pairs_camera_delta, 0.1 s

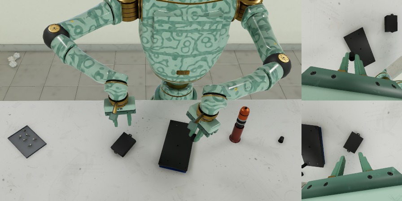R -109 86 1116, 3 69 73, -100 9 -4, 41. L 159 127 1036, -18 67 72, -58 -67 47, 17. Base. Camera 1772, 1 -69 -72

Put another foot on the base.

R: position x=-12 y=+6 z=+11 rotation rx=+0.0 ry=+1.1 rz=+4.3 | L: position x=-4 y=+14 z=+3 rotation rx=-3.2 ry=+13.5 rz=+10.8 grip=-17 | base forward=+0 left=+0 turn_left=+0.0
